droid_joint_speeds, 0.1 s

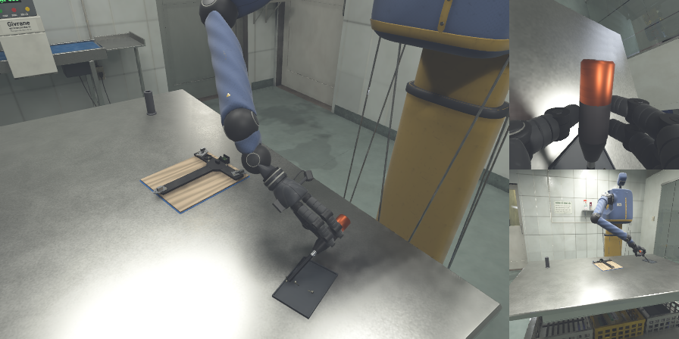R joints 58 30 -105 91 -27 19 63, 556 114 73, -29 78 -56, 30 63 72, 27, tips 0 -26 176, 15 24 178, -15 24 178. Torso joints 943. Base. Camera 1064 524 669, -48 -69 -54, -82 57 0

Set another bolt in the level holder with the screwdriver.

[0.02, -0.06, 0.03, -0.10, -0.04, 0.06, 0.01, 0.92, 0.000, 0.000, 0.000, 0.000, 0.000, 0.000, 0.000, 0.000, 0.000, 0.000, 0.000, 0.000, 0.00]
